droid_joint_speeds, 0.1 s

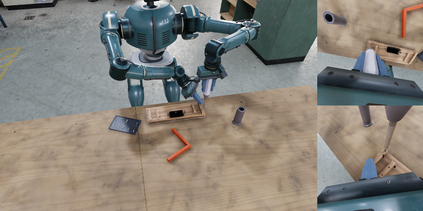R joints 81 -4 -109 97 -143 50 70, 382 207 54, 39 56 -73, 82 -57 0, 0. L joints 97 49 -89 107 -84 94 58, 442 207 196, 1 0 -100, 0 -100 0, 29. Torso joints 336. Base. Camera 1138 -128 819, -70 10 -70, 16 99 -2

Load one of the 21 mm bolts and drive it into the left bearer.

[0.00, 0.00, 0.00, 0.00, 0.00, 0.00, 0.00, 1.00, 0.00, 0.00, 0.00, 0.00, 0.00, 0.00, 0.00, 1.00, 0.000, 0.000, 0.000, 0.00]
